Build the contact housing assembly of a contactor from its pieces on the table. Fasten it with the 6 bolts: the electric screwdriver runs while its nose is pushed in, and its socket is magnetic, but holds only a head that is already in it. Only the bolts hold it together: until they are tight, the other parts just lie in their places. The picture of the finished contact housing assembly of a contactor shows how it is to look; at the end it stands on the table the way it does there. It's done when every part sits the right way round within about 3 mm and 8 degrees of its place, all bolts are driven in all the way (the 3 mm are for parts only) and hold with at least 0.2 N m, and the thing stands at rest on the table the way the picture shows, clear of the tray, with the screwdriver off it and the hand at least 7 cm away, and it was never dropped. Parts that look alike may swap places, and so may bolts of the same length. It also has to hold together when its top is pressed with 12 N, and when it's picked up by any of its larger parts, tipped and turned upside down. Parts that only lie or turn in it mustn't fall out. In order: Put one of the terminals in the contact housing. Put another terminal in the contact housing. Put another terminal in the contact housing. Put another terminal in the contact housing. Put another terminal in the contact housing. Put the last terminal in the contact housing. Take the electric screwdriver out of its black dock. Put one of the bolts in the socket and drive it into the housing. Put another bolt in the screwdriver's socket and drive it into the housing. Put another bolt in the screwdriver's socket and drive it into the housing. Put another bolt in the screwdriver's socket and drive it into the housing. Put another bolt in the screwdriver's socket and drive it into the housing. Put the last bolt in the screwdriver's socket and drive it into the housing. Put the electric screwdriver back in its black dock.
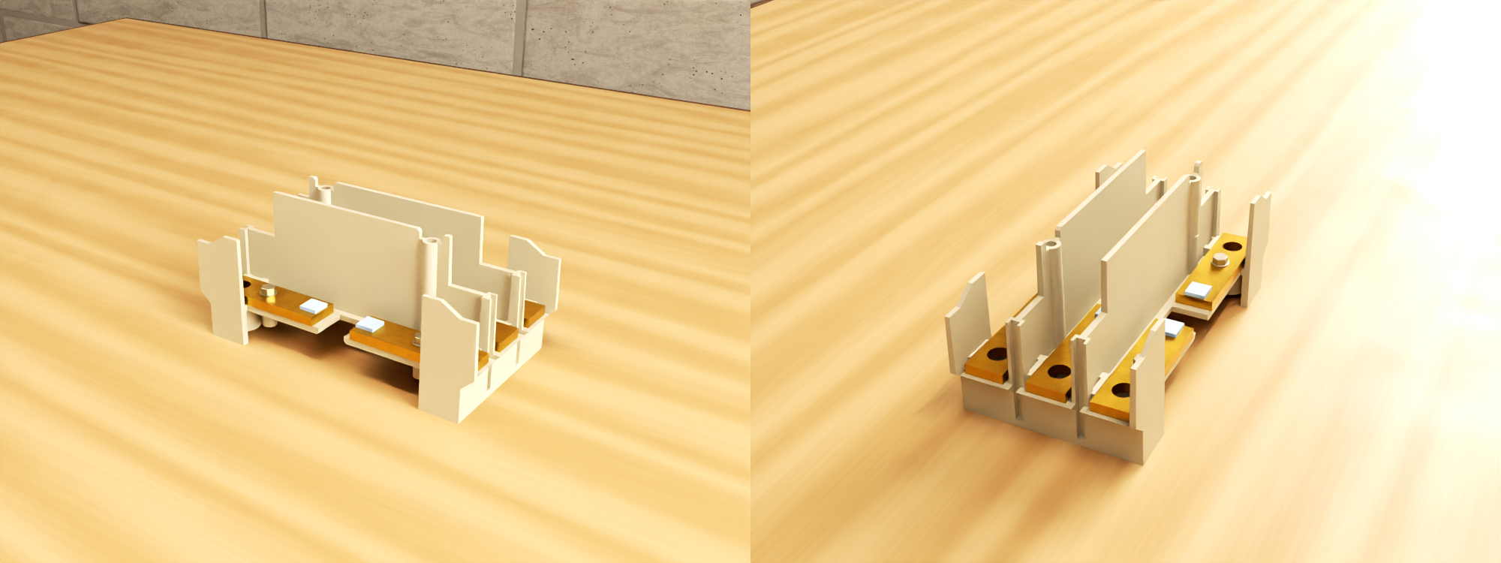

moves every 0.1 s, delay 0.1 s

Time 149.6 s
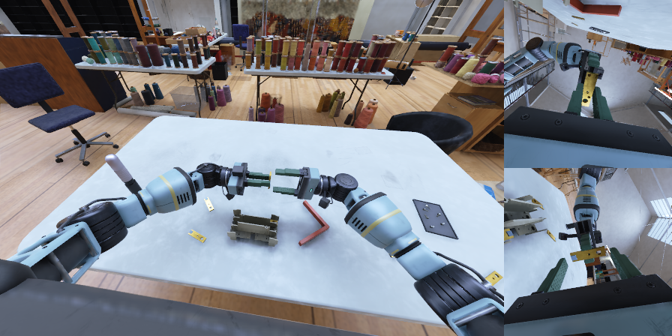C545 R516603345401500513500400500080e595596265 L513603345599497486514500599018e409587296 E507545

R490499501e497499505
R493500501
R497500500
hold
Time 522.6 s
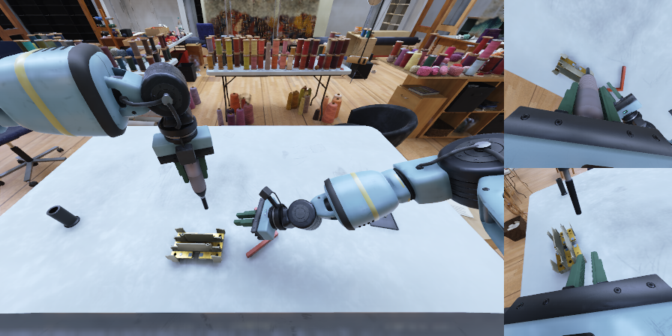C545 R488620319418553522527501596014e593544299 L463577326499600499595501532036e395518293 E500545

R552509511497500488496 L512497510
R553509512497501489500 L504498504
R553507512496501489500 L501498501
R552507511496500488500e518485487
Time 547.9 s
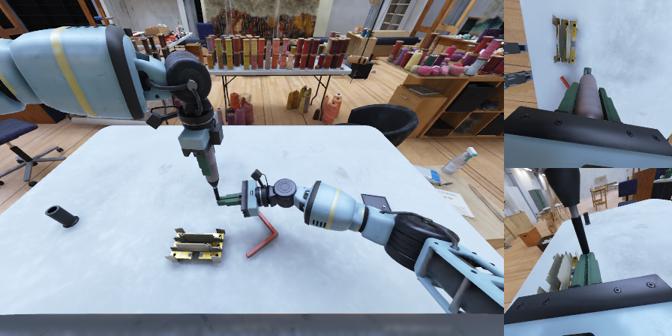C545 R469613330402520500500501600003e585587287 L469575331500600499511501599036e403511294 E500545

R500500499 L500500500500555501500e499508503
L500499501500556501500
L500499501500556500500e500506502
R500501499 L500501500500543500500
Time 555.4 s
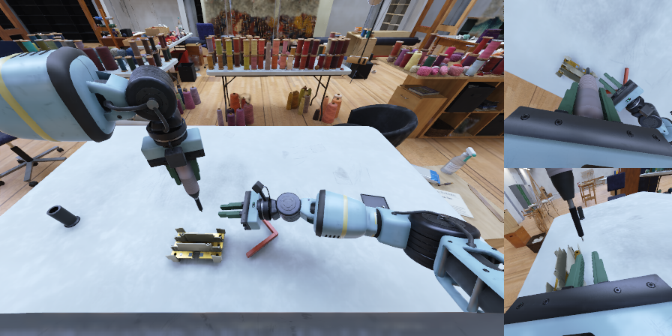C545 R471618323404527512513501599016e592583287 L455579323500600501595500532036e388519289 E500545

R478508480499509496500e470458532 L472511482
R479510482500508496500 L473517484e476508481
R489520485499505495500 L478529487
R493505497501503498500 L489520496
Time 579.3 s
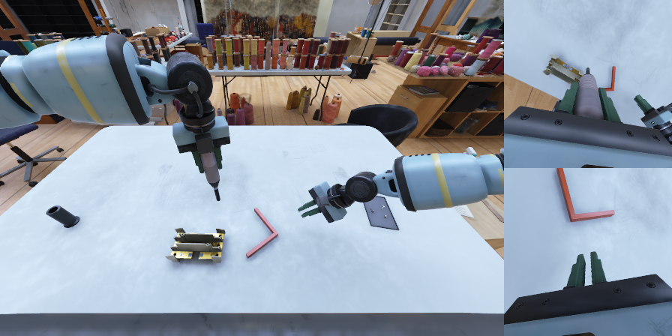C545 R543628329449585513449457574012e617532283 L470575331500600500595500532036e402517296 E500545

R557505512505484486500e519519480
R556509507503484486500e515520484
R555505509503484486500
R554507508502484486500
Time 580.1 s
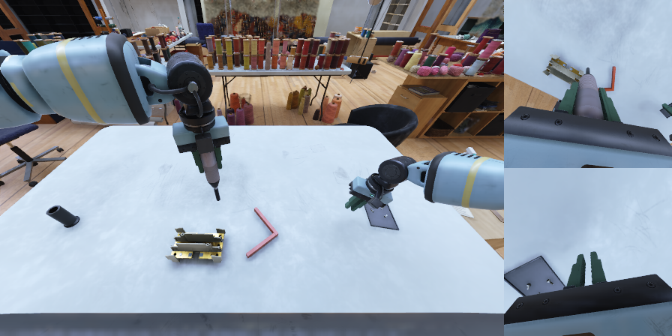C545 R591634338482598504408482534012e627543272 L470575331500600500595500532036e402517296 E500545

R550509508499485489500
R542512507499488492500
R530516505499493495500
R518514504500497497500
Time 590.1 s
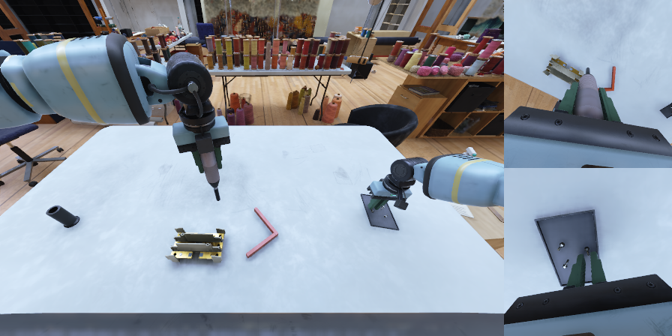C545 R618643343499600501401499511012e623548276 L470575331500600500595500532036e402517296 E500545

R500503500
hold
R500500500
R500500500500500500496
hold
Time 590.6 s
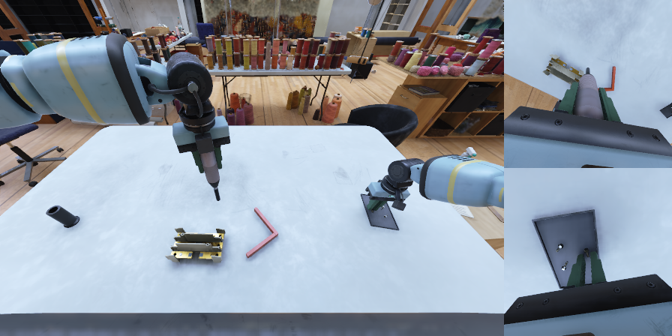C545 R618645343500600500401500511012e622549277 L470575331500600500595500532036e402517296 E500545

hold
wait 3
R500501500
R500504500
R500505500500500500495
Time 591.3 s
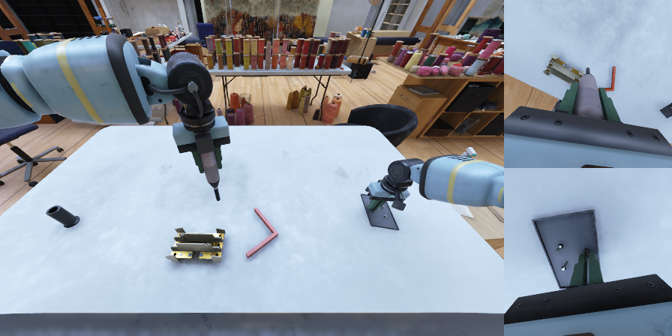C545 R618645343500600500401500511005e622549277 L470575331500600500595500532036e402517296 E500545

R500504500
hold
hold
hold
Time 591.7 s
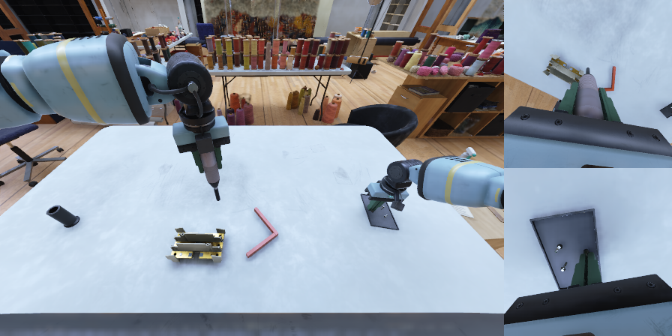C545 R618646343500600500401500511003e622550278 L470575331500600500595500532036e402517296 E500545

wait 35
R500501499
R500498499
R499494499
R492487499500503502500e503490498
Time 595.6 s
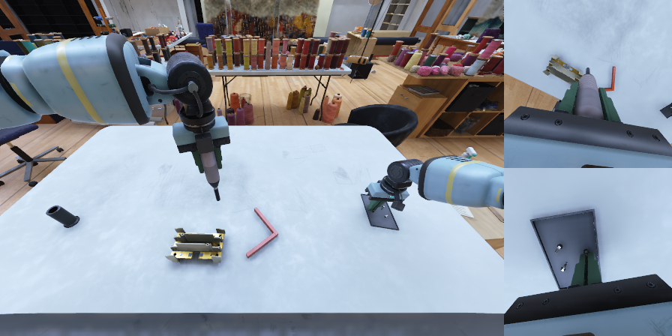C545 R618645343500600500401500511003e622550277 L470575331500600500595500532036e402517296 E500545

R483484498500506505500
R470486497499509509500
R459490496498513513500
R450493497497515515500e500499500
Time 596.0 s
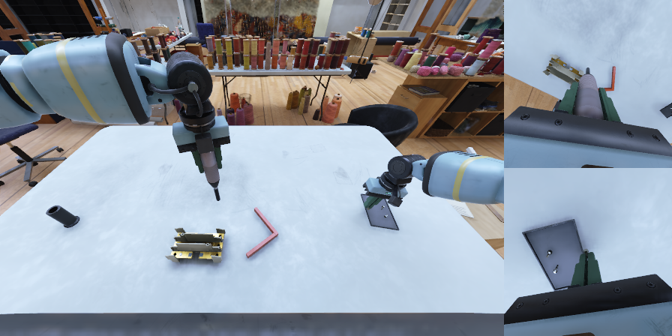C545 R608639342490600499403491521003e624546276 L470575331500600500595500532036e402517296 E500545

R446495496497516516500
R444495495496516516500
R445495494495516516500e497503502
R446496492494515516500
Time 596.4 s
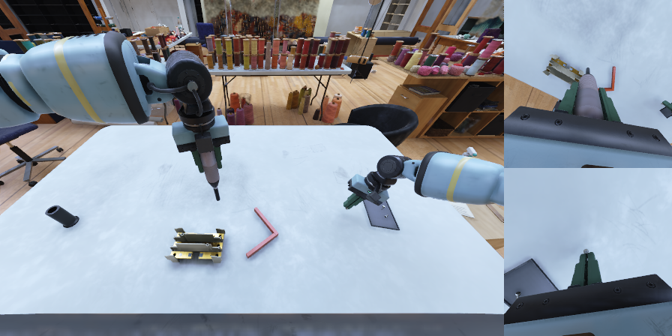C545 R585636340468595499415471545003e624547276 L470575331500600500595500532036e402517295 E500545

R446494492493515516500
R446495492492515516500
R447493495492514516500e494508506
R448493495491513516500
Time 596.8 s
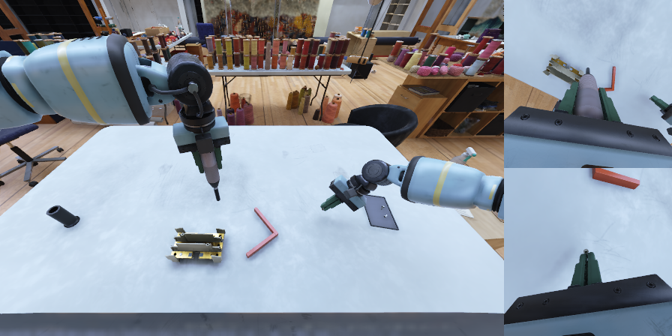C545 R561634337446584499436460565003e622550277 L470575331500600500595500532036e402517296 E500545

R448492495490513516500
R449491495489513516500
R448489494488512516500e489512508
R448489494488511515500e488517507
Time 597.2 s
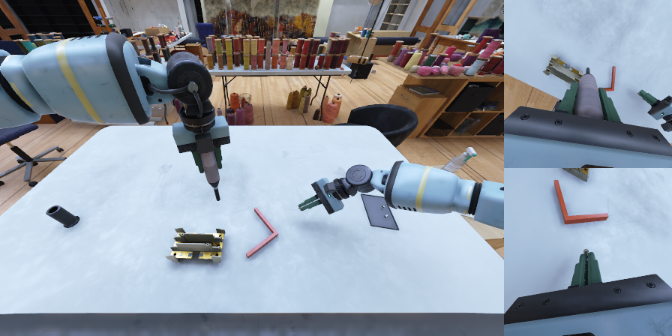C545 R539630335428569499460460582003e618555280 L470575331500600500595500532036e402517296 E500545

R448490495488510515500
R448492494486510516500e486534501
R447492495486509516500e482540499
R447492495486508516500e478542498
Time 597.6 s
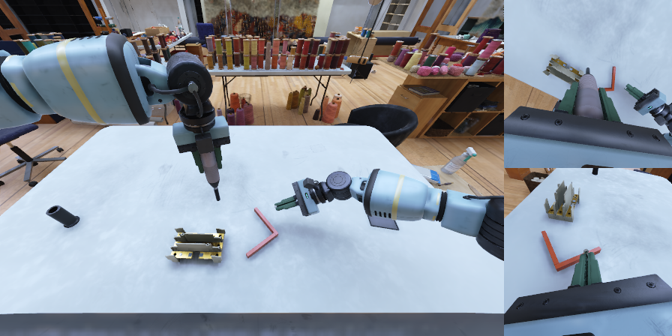C545 R519626333415553499479469593003e613565282 L470575331500600500595500532036e402517296 E500545

R446491494486507516500e475540498
R448492495485506515500e471540497
R450491498486506514500
R453492500489504512500e466529499
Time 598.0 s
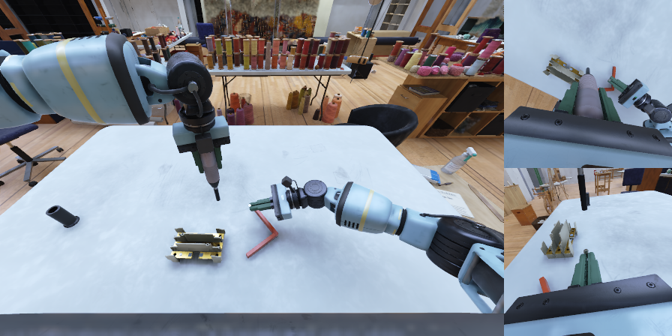C545 R493622331404529498495490599003e602582282 L470575331500600500595500532036e402517296 E500545

R457495499492503508500e467524499
R463497498496502504500
R469498499499501502500
R478499499
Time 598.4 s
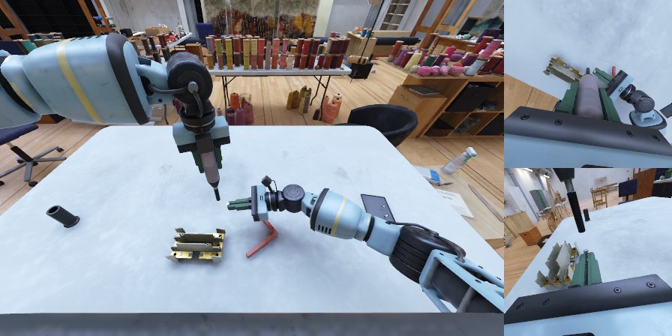C545 R475620331402519500500500600003e588592282 L470575331500600500595500532036e402517296 E500545

R486500499
R494500500
hold
hold
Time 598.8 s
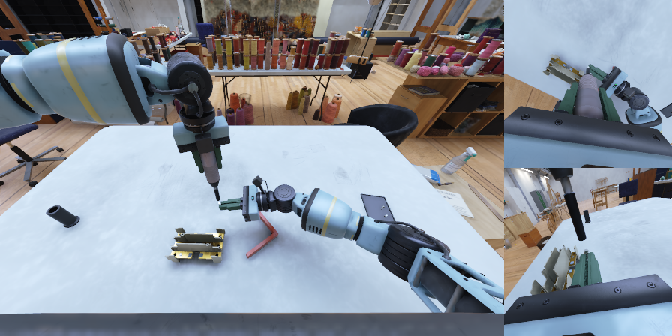C545 R470620331402518500500500600003e583593283 L470575331500600500595500532036e402517296 E500545

hold
R500500500
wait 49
R500499500
R500496500498500499500
R500493499
R500490499497500499500
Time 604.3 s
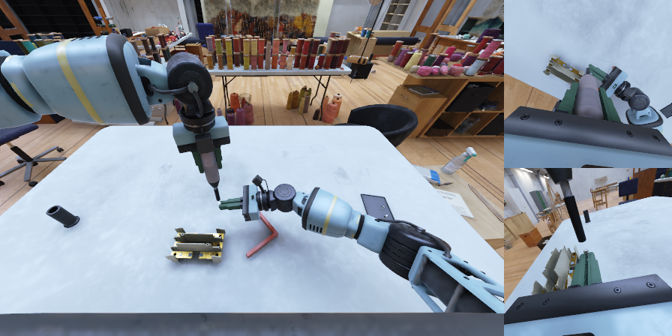C545 R470619331402519499500502600003e583592284 L470575331500600500595500532036e402517296 E500545

R500489498497500499500
R499491498
R499493499
R500494500
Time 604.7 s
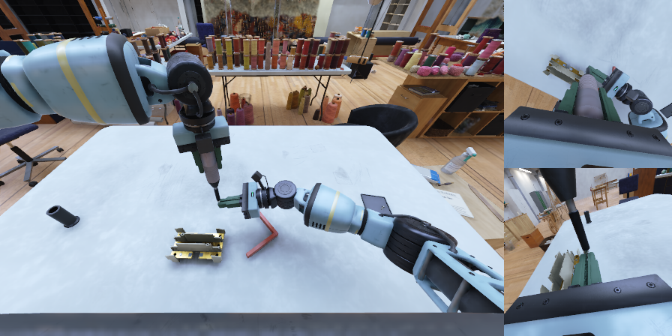C545 R470615330402520499500505600003e585589286 L470575331500600500595500532036e402517296 E500545

R500496501 L500499500500495500500
R500496500 L500500500500475501500
R500497500 L500501499500454501500e502492498
L500501499500446500500
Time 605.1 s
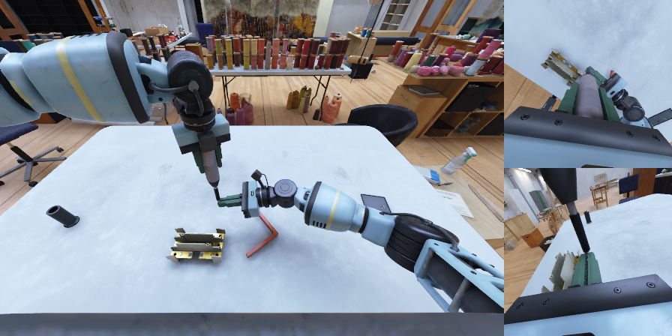C545 R470614330402521499500505600003e585588286 L470575331499600500584501555036e402516296 E500545

L499501499501445500500e501490497
Re501501502 L499502500500444500500
L500500501501454500500e502491497
L500502500500495500500
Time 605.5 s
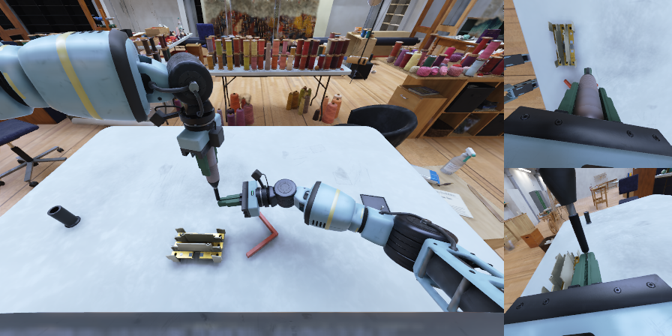C545 R470614330402521499500505600003e585587286 L470575331500600499517501599036e403512295 E500545

L500498500501535500500
L500500500501553500500e498508502
R500500500e498500498 L500501501500557500500
L501501501500557500500
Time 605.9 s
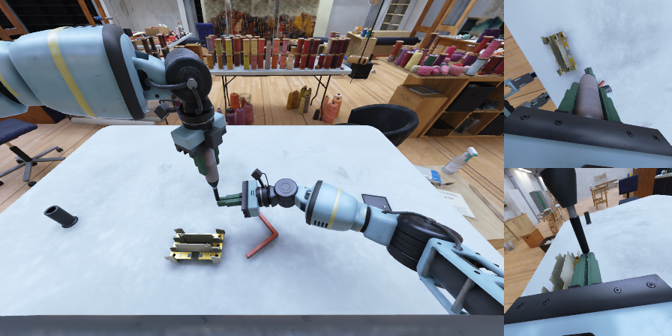C545 R470612329402521499500505600003e586586287 L470574330499600499561501579036e402512294 E500545

L501498501501551500500
L500506499500530500500
hold
hold
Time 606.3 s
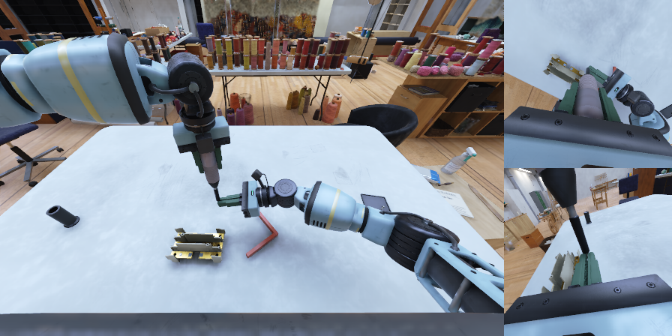C545 R470614330402521499500505600003e585587287 L470575331499600500594501533036e402516296 E500545

hold
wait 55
R500499500500500500514
hold
hold
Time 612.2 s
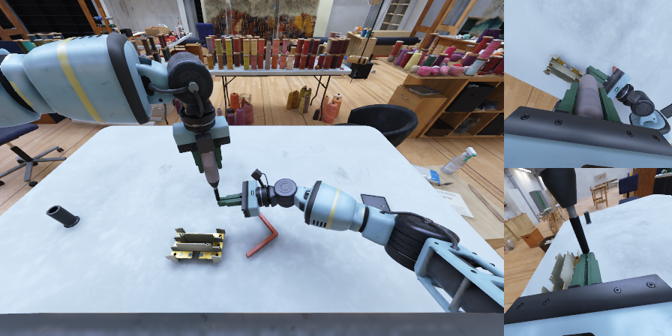C545 R470614330402521499500504600007e585587287 L470575331499600500595501532036e402516296 E500545

hold
hold
hold
R503501500
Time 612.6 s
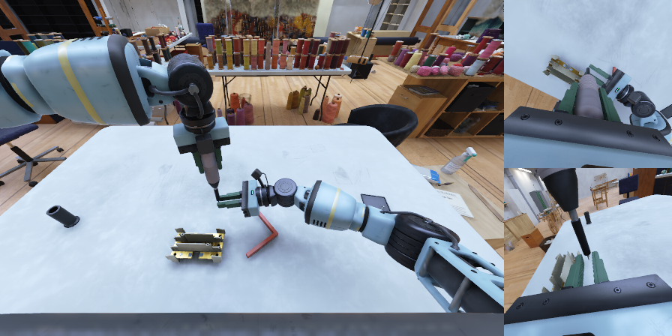C545 R470614330402521499500504600017e585587287 L470576331499600500595500532036e402517296 E500545

R507501500
R512501498
R517503496500499500500
R514505489500497499500
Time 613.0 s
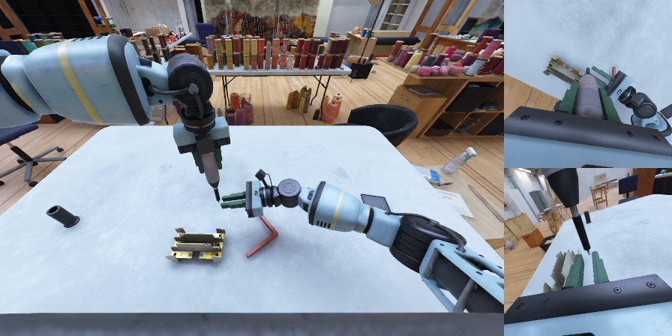C545 R473614330402521499500504600017e587587286 L470576331500600500595500532036e402517296 E500545

R504506479501495498500
R491506469502493496500 L499500497
R480507461502491495500 L497501491
R475507458502490495500 L494505482
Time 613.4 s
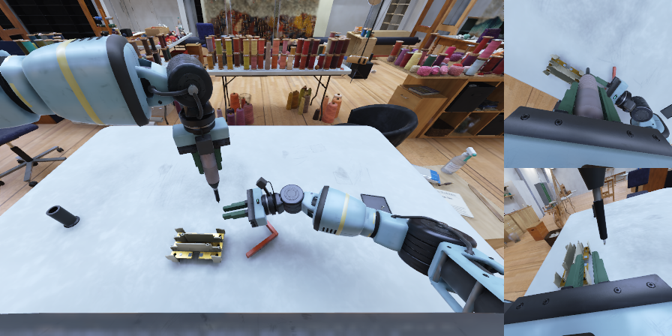C545 R473617320404525491492503600017e591587284 L470576330499600500595500532036e401517295 E500545

R476509457503490495500e486492512 L491510473
R478509462502491495500 L491516468
R481509470502493496500 L492520470
R486510479501495497500 L494524477
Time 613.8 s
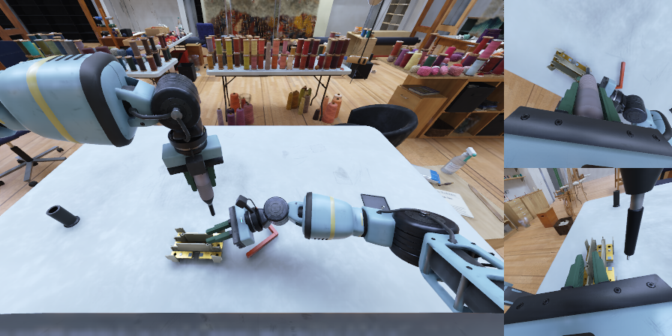C545 R464620304407532480479501598017e585584289 L467580320500600501595500532036e395518293 E500545

R493511489 L497527486
R497509496500499500500 L499527494e499511503
R499507498500499500500e497505498 L500524498
R500505499 L500519499
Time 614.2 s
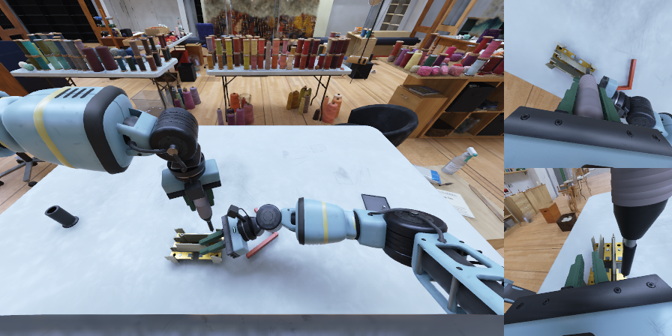C545 R460623297409534476475500597017e581584289 L465593313499600500595500532036e392521292 E500545

L500512501500501500500
L500512500
R500504500 L500504501
L500501501
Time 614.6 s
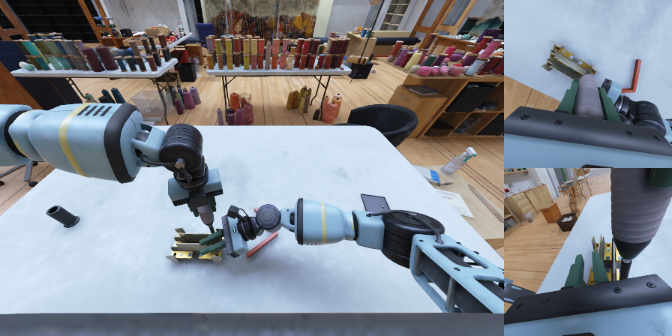C545 R460625298409534476474500597017e581586289 L465600314499600500595501531036e393526294 E500545

hold
hold
hold
hold
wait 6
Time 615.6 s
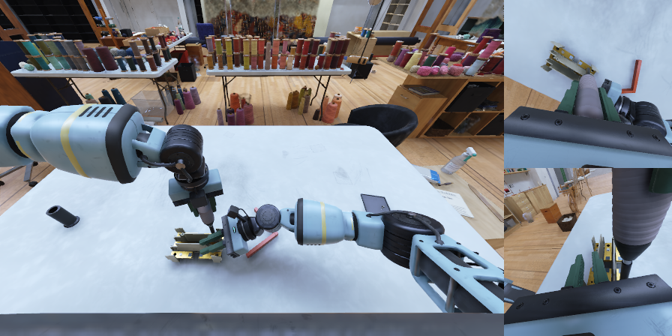C545 R460625298409533476474500597017e581586289 L465600314499600500595501532036e393526294 E500545

hold
hold
hold
hold
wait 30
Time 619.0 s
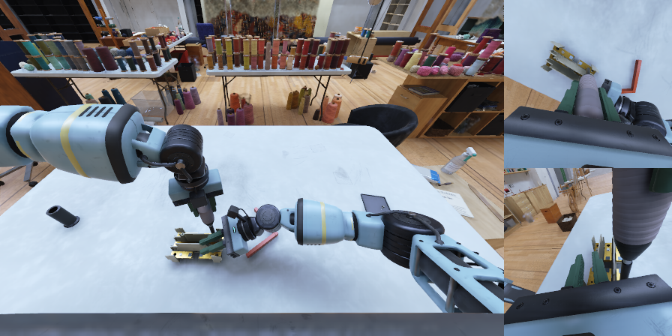C545 R460625298409533476474500597017e581586289 L465600314499600500595501532036e393526294 E500545

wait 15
L500500499
L500501499
L500502500
L500502500
L500502501
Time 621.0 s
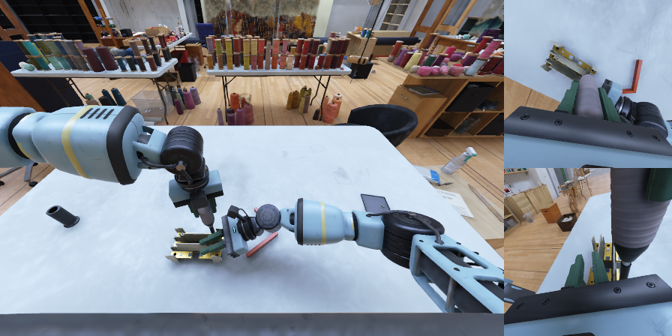C545 R460625298409533476474500597017e581586289 L465601314499600500595501532036e393526294 E500545

hold
hold
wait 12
R500503500 L500500500
R500502499 L499503500
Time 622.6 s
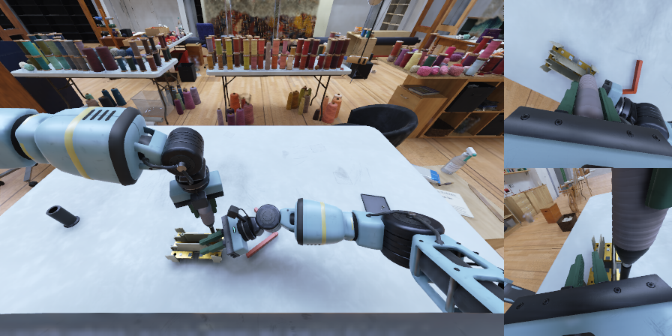C545 R460625298409533476474500597017e581586289 L465601314499600500595501532036e394527294 E500545

L499505500
L499506500
L500506500
L500506500
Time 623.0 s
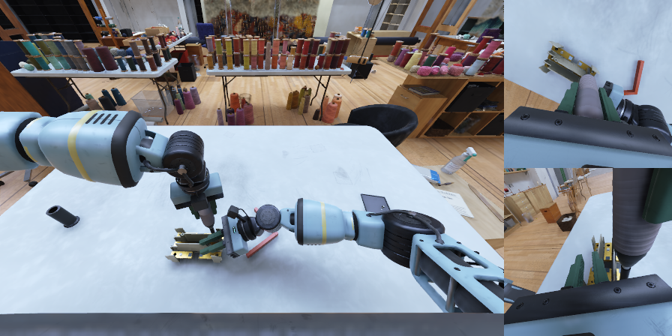C545 R460625298409534476475500597017e581586289 L465603314499600500595501532036e393528294 E500545

L500506500
hold
hold
hold
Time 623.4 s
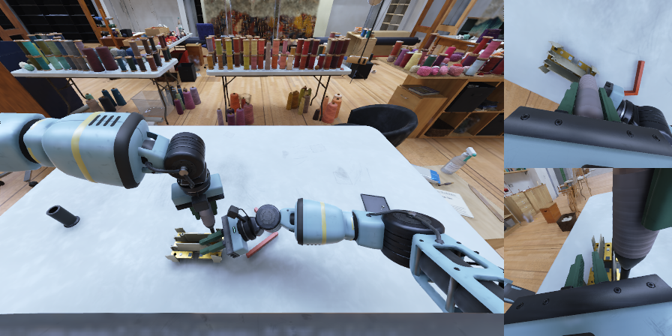C545 R460625298409534476475500597017e581586289 L465604314499600500595501532036e394528295 E500545

hold
L499505500
hold
hold
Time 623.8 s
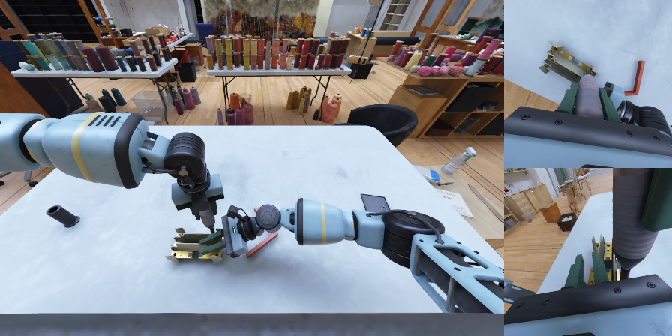C545 R460625298409534476475500597017e581586289 L465604314499600500595501532036e394529295 E500545

L500505500
hold
hold
hold
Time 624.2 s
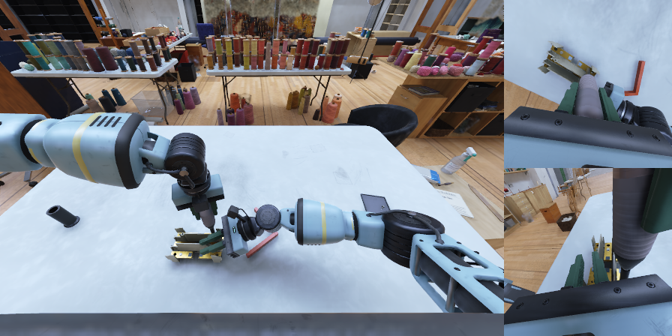C545 R460625298409534476475500597017e581586289 L465605314499600500595501532036e394529295 E500545

L499505500
hold
hold
hold
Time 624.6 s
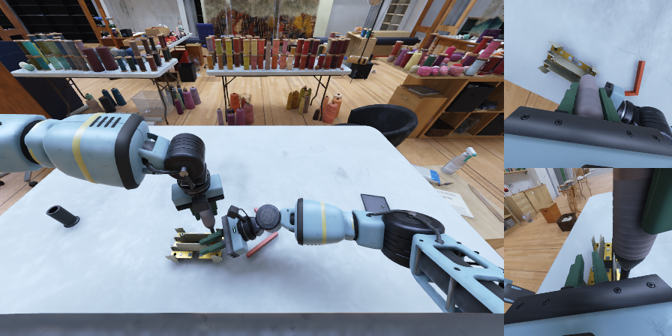C545 R460625298409534476475500597017e581586289 L465605314499600500595501532036e394529295 E500545

hold
L500504500
L500505500
L500505501
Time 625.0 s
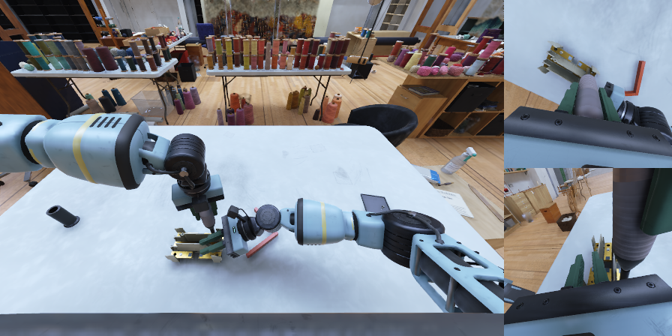C545 R460625298409534476475500597017e581586289 L465605314499600500595501532036e394529295 E500545

hold
hold
L500505500
hold
